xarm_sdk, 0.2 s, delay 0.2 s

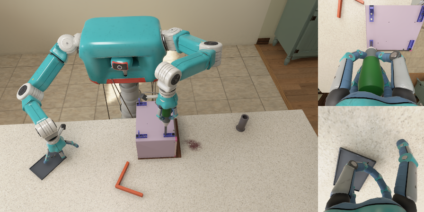R 515 -304 33, 0 0 -100, 86 51 0, 0, tips 0 -3 110, 75 0 122, 0 4 110, -81 0 120. L 526 201 318, 0 -1 -100, -71 -71 0, 28, tips 0 23 122, 21 0 122, 0 -18 122, -21 0 122. Base. Camera 1139 148 1088, -65 2 -76, 5 100 -1
right.set_servo_cartesian([515.4, -303.8, 32.7, 179.9, -0.2, 120.7])
right.set_gripper_position(0)
right.move_thumb(0.0, -2.7, 110.2)
right.move_index(75.4, 0.0, 121.5)
right.move_middle(0.0, 4.4, 110.3)
right.move_ring(-81.1, 0.0, 119.9)
left.set_servo_cartesian([525.6, 201.0, 318.2, 179.9, -0.4, -45.0])
left.set_gripper_position(188)
left.move_thumb(0.0, 22.9, 121.9)
left.move_index(20.9, 0.0, 122.4)
left.move_middle(0.0, -18.4, 121.9)
left.move_ring(-21.1, 0.0, 122.4)
base.move(0.0, 0.0, 0.0)

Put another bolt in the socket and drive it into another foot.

right.set_servo_cartesian([515.6, -303.7, 32.0, 180.0, -0.2, 120.7])
right.move_thumb(0.0, 12.8, 94.1)
right.move_index(75.5, 0.0, 121.5)
right.move_middle(0.0, -18.6, 86.0)
right.move_ring(-84.6, 0.0, 117.4)
left.set_servo_cartesian([525.4, 201.4, 311.8, 179.5, -0.4, -45.1])
left.set_gripper_position(88)
left.move_thumb(0.0, -1.2, 108.8)
left.move_index(-19.1, -3.0, 91.4)
left.move_middle(0.0, 17.6, 92.9)
left.move_ring(16.9, -4.0, 93.3)
